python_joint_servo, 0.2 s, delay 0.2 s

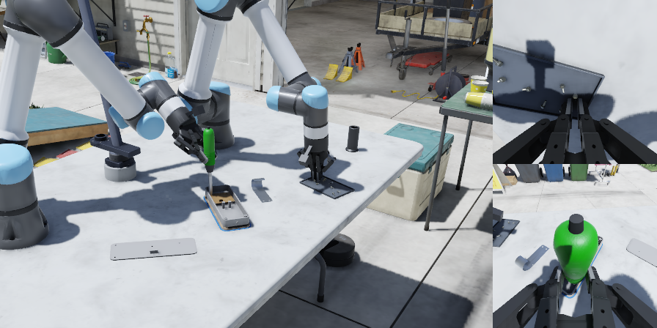R joints 64 18 125 168 138 59, 326 33 147, 79 -7 -60, -9 -100 0, 31. L joints -1 17 124 141 102 91, 531 345 30, -1 21 -98, -100 -3 0, 8. Camera 1243 -1134 758, -51 76 -40, 83 56 2
right.servo_j([1.125, 0.320, 2.187, 2.931, 2.408, 1.022])
right.gripper.move(0.031)
left.servo_j([-0.019, 0.296, 2.166, 2.459, 1.782, 1.582])
left.gripper.move(0.008)

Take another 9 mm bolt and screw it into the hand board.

right.servo_j([1.122, 0.317, 2.184, 2.914, 2.402, 1.024])
right.gripper.move(0.022)
left.servo_j([-0.019, 0.298, 2.167, 2.461, 1.782, 1.582])
left.gripper.move(0.000)
